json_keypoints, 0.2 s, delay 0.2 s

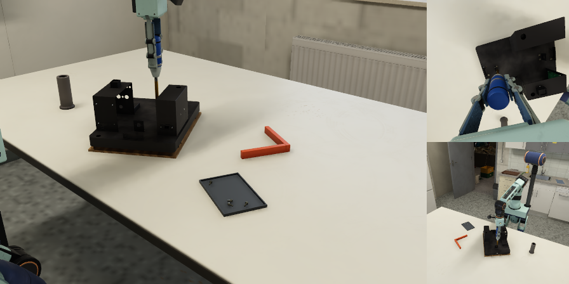R 607 41 186, 0 0 -100, -84 -54 0, 36. Base. Camera -203 -953 514, 66 62 -42, 69 -73 0
{"arm": {"points": [606.4, 41.0, 306.3, 630.2, 56.2, 186.4, 583.3, 25.8, 186.3]}, "base": [0.0, 0.0, 0.000]}

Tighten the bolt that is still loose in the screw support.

{"arm": {"points": [607.2, 37.3, 325.1, 616.4, 43.0, 205.2, 598.8, 31.6, 205.1]}, "base": [0.0, -0.2, 0.000]}
